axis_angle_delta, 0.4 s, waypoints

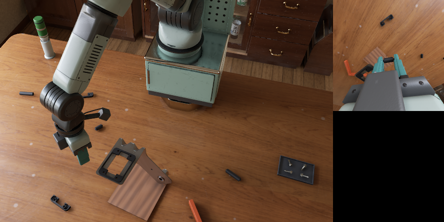R 487 -188 202, 0 0 -100, -63 -78 0, 31. Camera 923 170 1002, -62 -16 -77, -26 96 1

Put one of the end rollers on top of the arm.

position: 1.9 7.3 3.0; rotation: 0.00 -0.01 1.00 19.3; gripper: 2.3
